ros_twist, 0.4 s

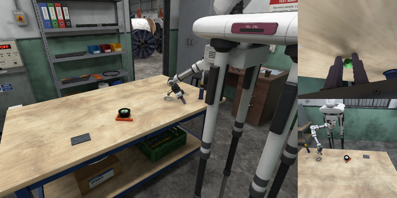R 640 -218 18, -33 -41 -85, 77 -63 0, 18. Base. Camera -299 784 678, 75 -50 -42, -56 -83 -2

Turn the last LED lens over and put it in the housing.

twist: {linear: {x: -0.001, y: 0.002, z: -0.003}, angular: {x: -0.04, y: 0.05, z: 0.00}}
gripper: {position: 0.015}
cmd_vel: {linear: {x: 0.000, y: 0.000}, angular: {z: 0.000}}
